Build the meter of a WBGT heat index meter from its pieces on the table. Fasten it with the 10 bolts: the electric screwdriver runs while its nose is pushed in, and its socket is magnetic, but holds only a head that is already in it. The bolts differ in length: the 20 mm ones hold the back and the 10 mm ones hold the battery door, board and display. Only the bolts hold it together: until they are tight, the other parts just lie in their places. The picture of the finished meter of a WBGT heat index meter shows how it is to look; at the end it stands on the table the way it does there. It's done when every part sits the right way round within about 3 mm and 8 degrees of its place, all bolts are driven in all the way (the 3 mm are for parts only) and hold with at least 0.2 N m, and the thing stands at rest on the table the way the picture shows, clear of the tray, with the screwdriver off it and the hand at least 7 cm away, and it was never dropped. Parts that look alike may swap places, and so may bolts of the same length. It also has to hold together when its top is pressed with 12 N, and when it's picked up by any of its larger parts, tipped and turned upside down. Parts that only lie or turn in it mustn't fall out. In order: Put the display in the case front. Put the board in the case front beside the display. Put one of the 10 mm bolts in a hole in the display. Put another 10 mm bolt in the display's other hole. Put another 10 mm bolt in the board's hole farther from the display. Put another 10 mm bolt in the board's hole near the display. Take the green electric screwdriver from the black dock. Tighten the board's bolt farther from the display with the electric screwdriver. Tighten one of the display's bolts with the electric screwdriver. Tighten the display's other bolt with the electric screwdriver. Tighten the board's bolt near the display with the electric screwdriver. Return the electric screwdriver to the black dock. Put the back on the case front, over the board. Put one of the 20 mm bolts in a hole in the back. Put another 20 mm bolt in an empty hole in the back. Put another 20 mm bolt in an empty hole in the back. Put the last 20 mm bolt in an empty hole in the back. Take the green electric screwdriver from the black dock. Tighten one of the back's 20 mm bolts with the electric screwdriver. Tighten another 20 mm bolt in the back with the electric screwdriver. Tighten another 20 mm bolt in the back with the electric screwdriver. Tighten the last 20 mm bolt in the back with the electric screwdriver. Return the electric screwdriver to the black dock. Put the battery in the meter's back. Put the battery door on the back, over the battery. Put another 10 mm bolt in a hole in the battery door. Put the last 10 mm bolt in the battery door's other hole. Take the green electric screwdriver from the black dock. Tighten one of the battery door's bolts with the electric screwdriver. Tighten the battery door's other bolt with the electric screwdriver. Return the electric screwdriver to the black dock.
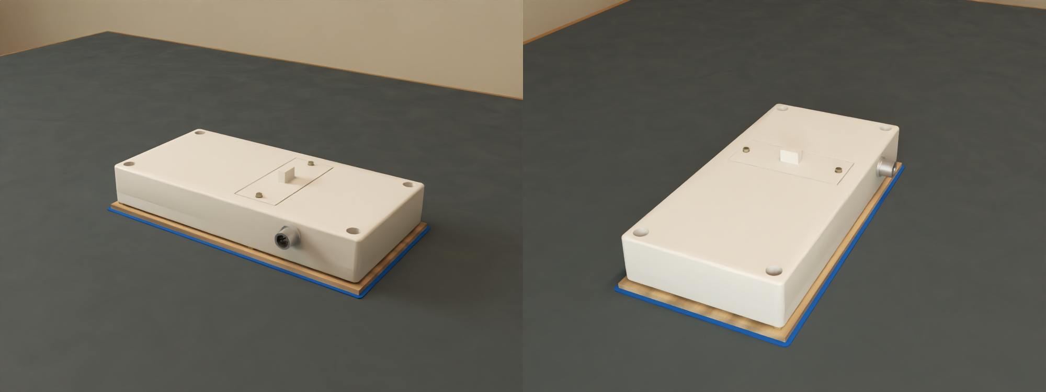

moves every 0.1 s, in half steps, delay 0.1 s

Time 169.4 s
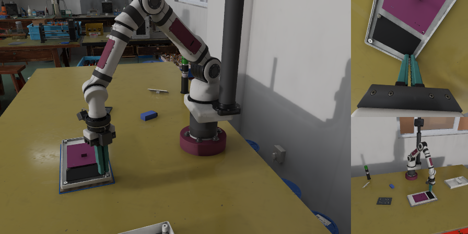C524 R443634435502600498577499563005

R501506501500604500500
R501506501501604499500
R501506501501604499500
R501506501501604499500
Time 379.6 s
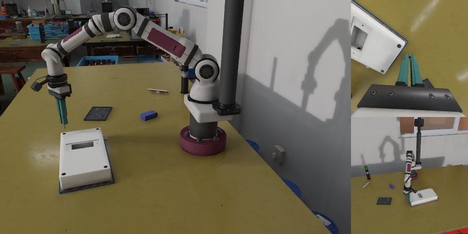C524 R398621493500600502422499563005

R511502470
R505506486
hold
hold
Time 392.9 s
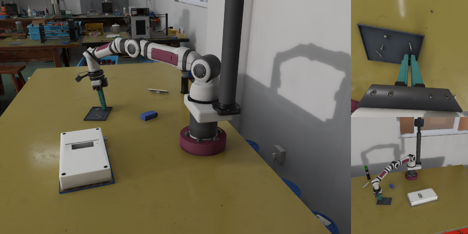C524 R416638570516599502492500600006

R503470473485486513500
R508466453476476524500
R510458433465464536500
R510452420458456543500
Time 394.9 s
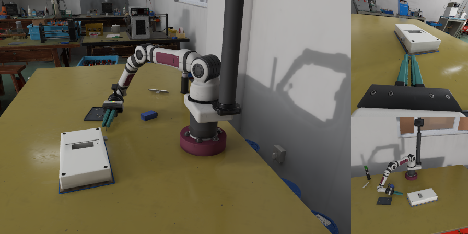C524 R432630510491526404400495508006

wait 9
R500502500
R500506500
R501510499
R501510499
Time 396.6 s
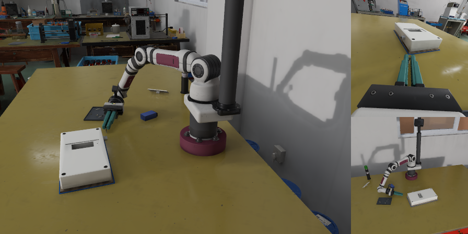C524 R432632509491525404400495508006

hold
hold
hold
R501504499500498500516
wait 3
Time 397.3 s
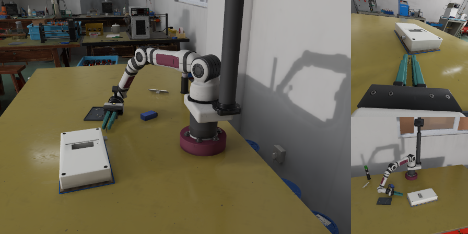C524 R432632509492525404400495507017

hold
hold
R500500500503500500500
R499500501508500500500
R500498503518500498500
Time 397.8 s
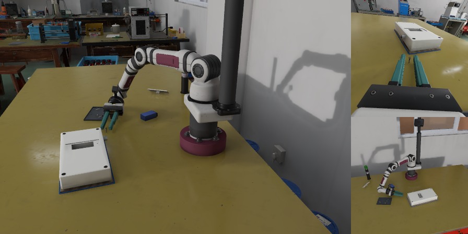C524 R432633509492527404400495507022

R499498504532500497500
R500498506548500495500
R500496506556500495500
R502496504561500493500
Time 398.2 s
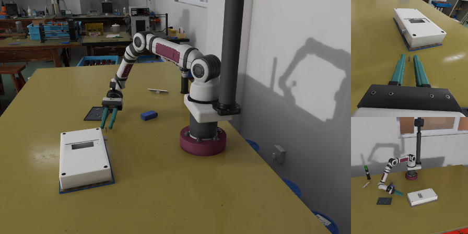C524 R432633510492551414400495506022

R502496504562500494500
R503496503562500494500
R501498501561500493500
R501500499562500491500
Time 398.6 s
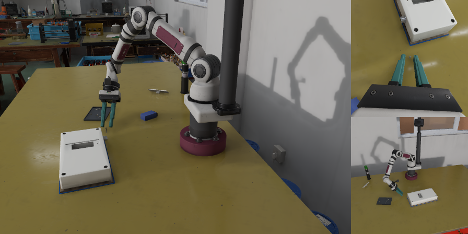C524 R432633511494583444400496506022

R501502499562500491500
R500502500559500494497
R500504500556500495496
R499502499545500495508
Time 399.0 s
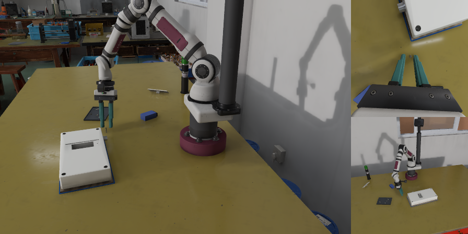C524 R433634512498599484400499505022

R499502499530500497508
R500502500514500499497
hold
R500500500501500499497
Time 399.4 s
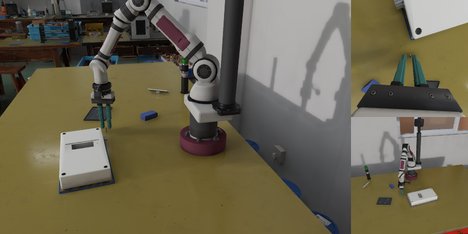C524 R433635513499600502400499504015

hold
hold
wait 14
R497500500
hold
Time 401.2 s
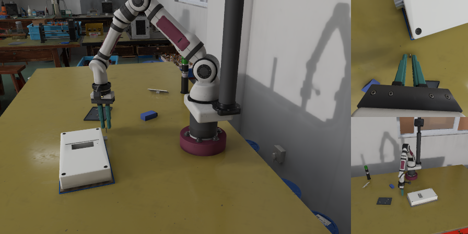C524 R433635513500600503400500504013

hold
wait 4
R500502500
hold
R499502501
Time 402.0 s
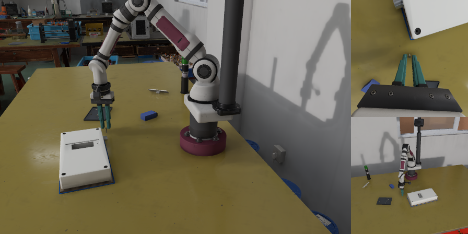C524 R432635513500600503400500504013

hold
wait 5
R501498499
hold
hold
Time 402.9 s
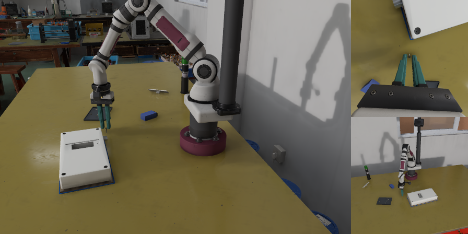C524 R432635513500600503400500504013

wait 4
R500500500500500500497
R500500500500500500496
R500500500500500500508
R500500500500500500497
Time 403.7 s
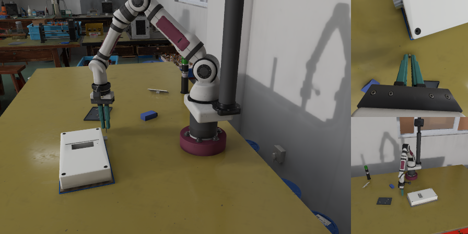C524 R432635513500600503400500504008

hold
hold
hold
hold
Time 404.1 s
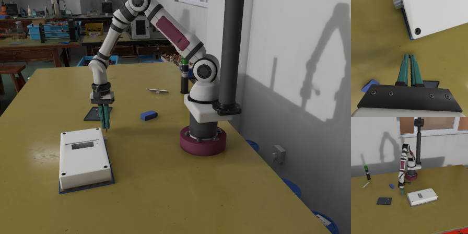C524 R432635513500600503400500504005

hold
R500500500500500500508
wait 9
R500500500500500500490
R500494500
R500486500
R498478496
R497468492
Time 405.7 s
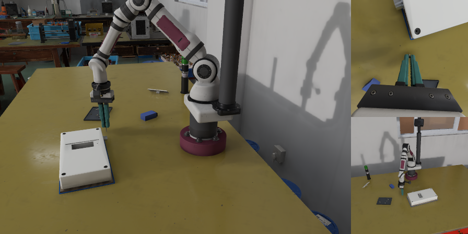C524 R432633513500600503400500504005

R495452479
R493438464
R488444445
R486462433
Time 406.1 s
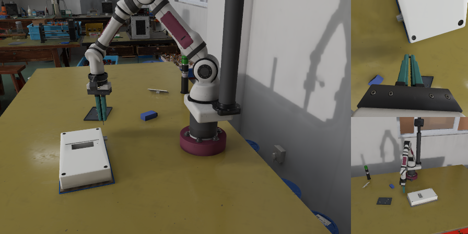C524 R431623507499600503400499504005

R487484443
R493500464
R496506483
R498502496499500501500
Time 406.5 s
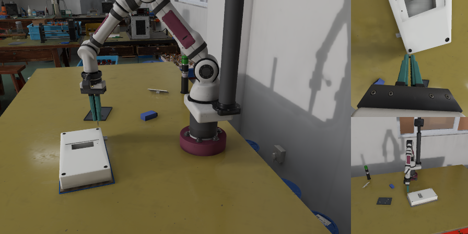C524 R429620497500600503400500504005

R500500500
hold
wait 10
R500502497
R501504496
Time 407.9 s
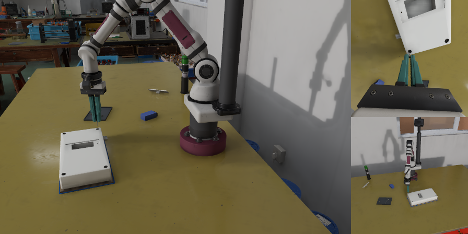C524 R429620497499600503400499504005

R500508494
R500510494
R498510496
R499510499
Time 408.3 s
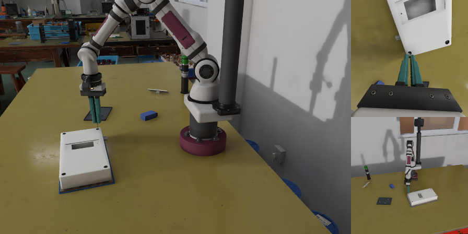C524 R429622496500600503400499504005

R500510500
R500510500
R500510500
R500512500
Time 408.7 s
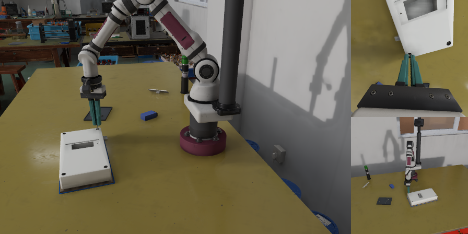C524 R429624496500600503400499504005

R500512500
R500512500
R500510500
R500510500
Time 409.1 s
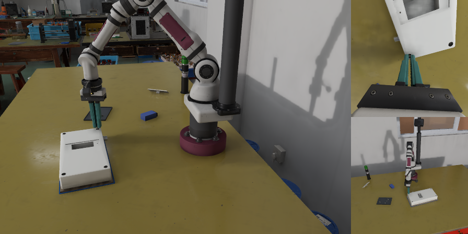C524 R429626496500600503400499504005

R500508500
hold
R500502500
hold
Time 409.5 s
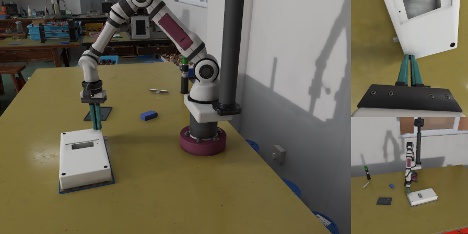C524 R429628496499600503400499504005

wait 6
R500500497500500500514
R500500497500500500507
R500500500
hold
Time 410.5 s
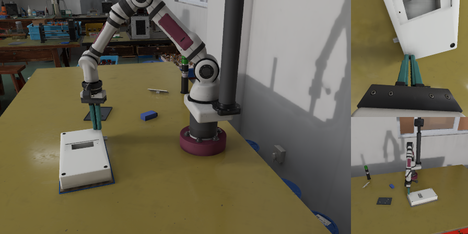C524 R429628495499600503400499504007

R500496500
R500488500
R500476500
R499456501
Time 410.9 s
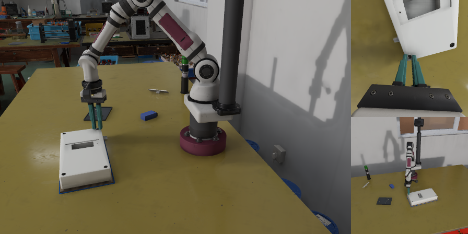C524 R429627495499600503400499504012

R501444501
R501454501
R500472500
R500488500
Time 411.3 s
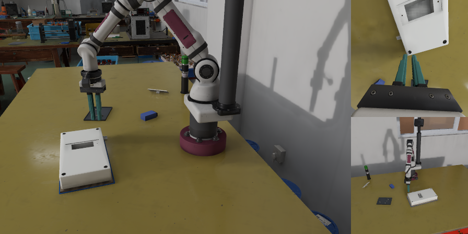C524 R429617496499600503400499504012

R500496500
hold
hold
hold
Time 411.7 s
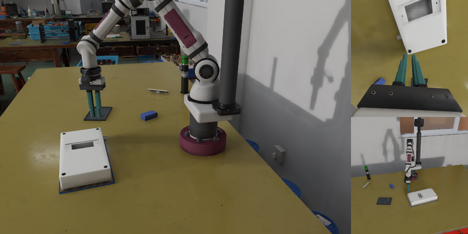C524 R429616496499600503400499504012

hold
hold
hold
hold
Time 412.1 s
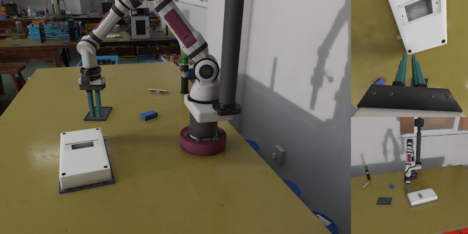C524 R429616496499600503400499504012

hold
hold
hold
hold
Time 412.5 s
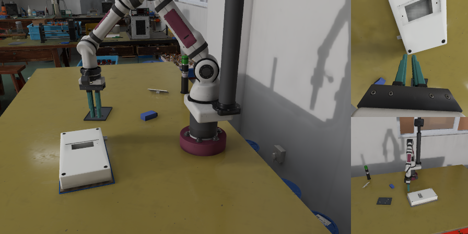C524 R429616496499600503400499504012

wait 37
R499500504500498500500
R498502511500492500500
R493508529503478500500
R487516556504456501500
R481522580504438501500
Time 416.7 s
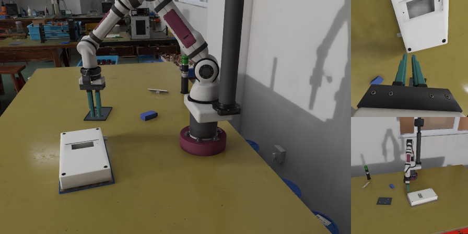C524 R428616499499600503400499497012

R479526594506426503500
R478526602507422504500
R478524602509422505500
R478522602509424505500
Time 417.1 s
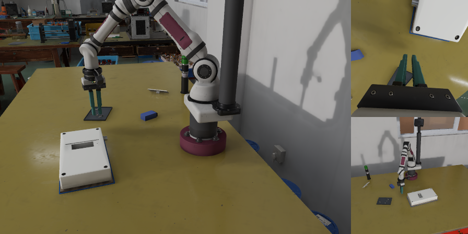C524 R424621518496600505413499450012

R478522599506426505500
R479524594505430507500
R479524589505432507500
R479522586506434508500
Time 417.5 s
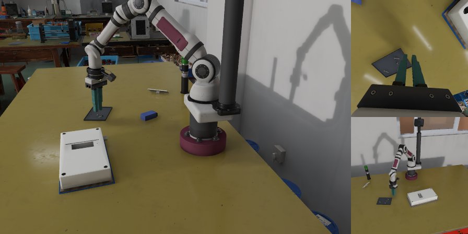C524 R419626539490599504451499413012

R479520586505434507500
R480520584503436508500
R480520584503436508500
R481518583502438507500
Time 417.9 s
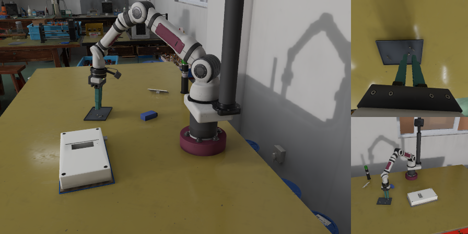C524 R413631557485599499495499400012

R484518574502442507500
R486516560502452507500
R491512540500470506500
R494506522500486503500
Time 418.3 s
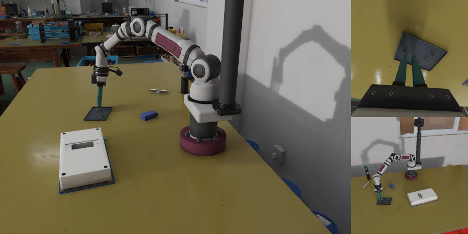C524 R409634572482598493536499407012

R495502509501494501500
hold
hold
R500500500
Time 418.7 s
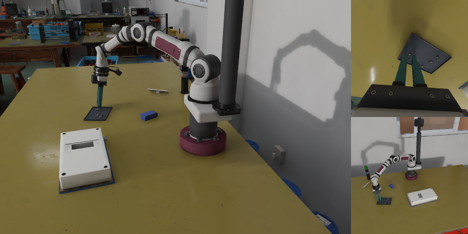C524 R408635574482598491542500409012

hold
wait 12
R500502500
R500506500
R500512500
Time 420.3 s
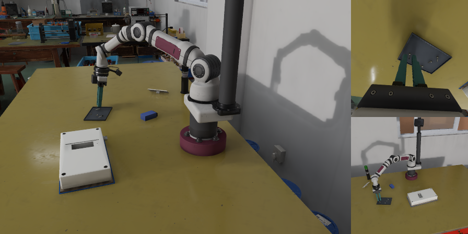C524 R408635574482598492542500409012

R501518501500502500500
R501518501
R500516500
R500510500
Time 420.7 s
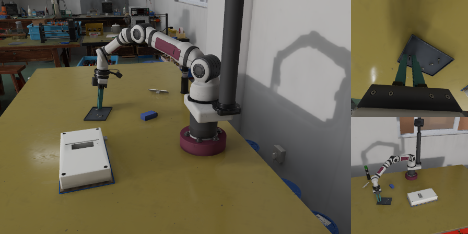C524 R408638574482598492541500409012

hold
hold
R500502500500500500488
hold
hold
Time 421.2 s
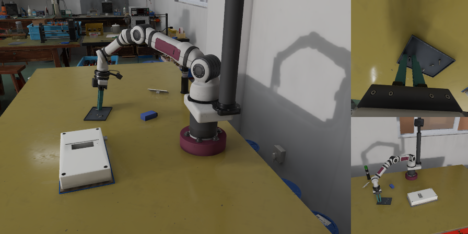C524 R408639574482598492541500409012

hold
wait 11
R501498501
R501492501
R501482499499502499500
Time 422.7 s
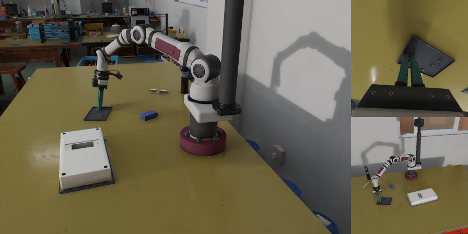C524 R408639575482598492541500409006

R502476491494506497500
R506476481487514494500
R514480461474532487500
R520482442462546479500
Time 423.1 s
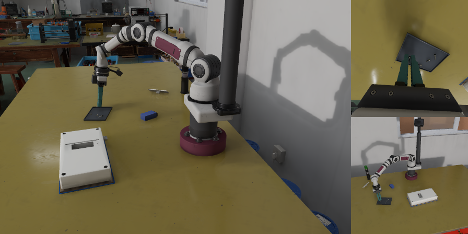C524 R410635572484598487534493406006

R526484429456554471500
R528484425452558467500
R528484425452560464500
R528486425453558460500
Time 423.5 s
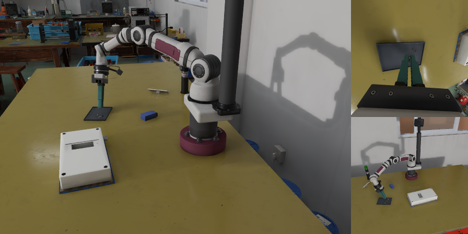C524 R416632557493593463491462408006

R529488424454556458500
R529490424454556455500
R528494425454554453500
R523500427455552448500
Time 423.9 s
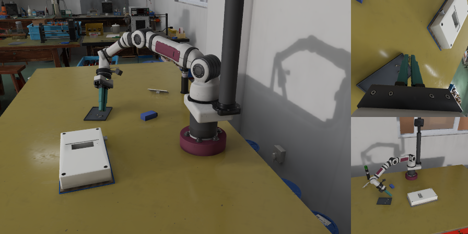C524 R423629540498578437444447436006

R523506427455548445500
R522510428455546445500
R525512431456544444500
R524514435456540444500
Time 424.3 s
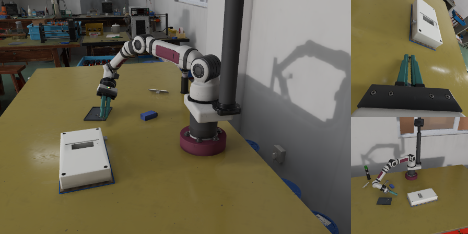C524 R427629525499559419414459471006

R518514438458536445500
R513512450464528454500
R508508467477518471500
R505506483489510485500
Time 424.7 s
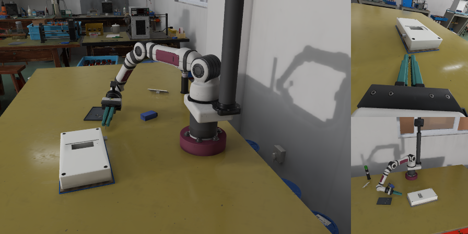C524 R431631511494533406400494504006

R503502494495504493500
hold
R500500500
hold
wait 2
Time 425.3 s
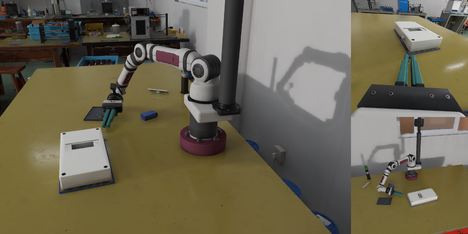C524 R432631510492530405400498507006

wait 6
R500502500
R500506500
R500510500
R500512500
R501508501
